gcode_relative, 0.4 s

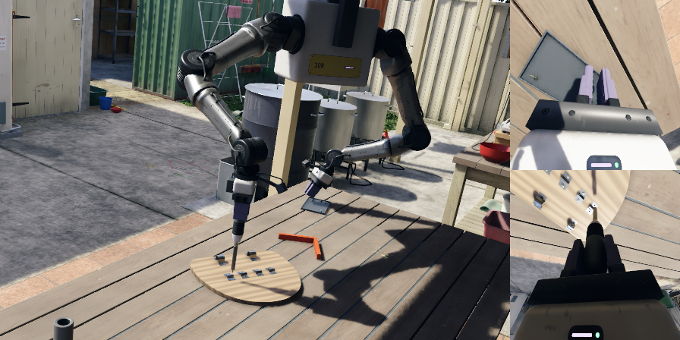R 491 -467 218, 0 0 -100, 87 -48 0, 31. L -77 88 42, -8 -44 -89, -99 17 0, 11. Base. Camera 1803 -1072 801, -86 41 -30, 39 91 13

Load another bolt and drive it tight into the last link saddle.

T1 G91 G1 X-0.3 Y-0.1 Z-15.0 A0.0 B0.0 C0.0 S0.0
T2 G91 G1 X0.3 Y-0.1 Z-8.9
